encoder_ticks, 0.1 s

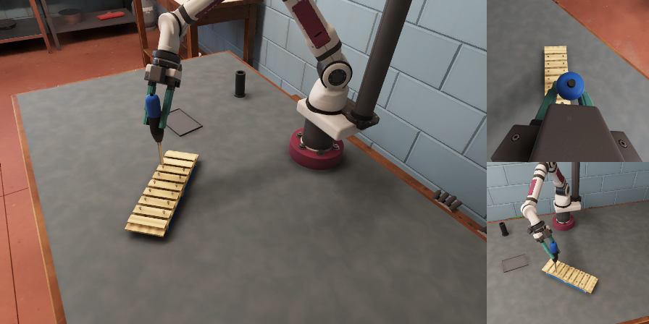R joints 32 31 95 29 60 -115, 470 -132 195, 44 37 -82, 64 -77 0, 34. Camera 667 580 685, -42 -63 -66, -85 53 4
2408,2399,3127,2374,2729,734,34

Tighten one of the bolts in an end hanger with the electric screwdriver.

2408,2399,3126,2373,2730,735,0
